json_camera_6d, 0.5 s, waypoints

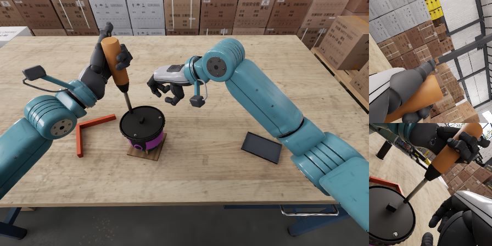R -61 -69 521, -22 52 82, -84 -54 11, 4, tips 17 33 107, 18 61 108, 6 44 74. L -103 -160 395, 93 -34 -13, 15 69 -70, 0, tips 66 -96 78, 20 -28 80, 5 -27 68. Base. Head 0 50. Camera 502, 0 -64 -76
{"right": {"position": [-0.061, -0.069, 0.521], "rotation": [-0.498, 0.663, -0.558, -0.837, -0.535, 0.112], "gripper": 0.004, "thumb": [0.017, 0.033, 0.107], "index": [0.018, 0.061, 0.108], "middle": [0.006, 0.044, 0.074]}, "left": {"position": [-0.103, -0.160, 0.395], "rotation": [-0.331, -0.633, -0.700, 0.155, 0.695, -0.702], "gripper": 0.000, "thumb": [0.066, -0.096, 0.078], "index": [0.020, -0.028, 0.080], "middle": [0.005, -0.027, 0.068]}, "base": [0.000, 0.000, 0.000], "head": [0.001, 0.871]}

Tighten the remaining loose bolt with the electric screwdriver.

{"right": {"position": [-0.062, -0.069, 0.522], "rotation": [-0.498, 0.663, -0.559, -0.838, -0.535, 0.113], "gripper": 0.004, "thumb": [0.017, 0.033, 0.106], "index": [0.018, 0.061, 0.109], "middle": [0.006, 0.044, 0.074]}, "left": {"position": [-0.108, -0.168, 0.395], "rotation": [-0.364, -0.646, -0.671, 0.151, 0.670, -0.727], "gripper": 0.000, "thumb": [0.065, -0.096, 0.079], "index": [0.021, -0.029, 0.069], "middle": [0.005, -0.031, 0.060]}, "base": [0.000, 0.000, 0.000], "head": [0.001, 0.872]}
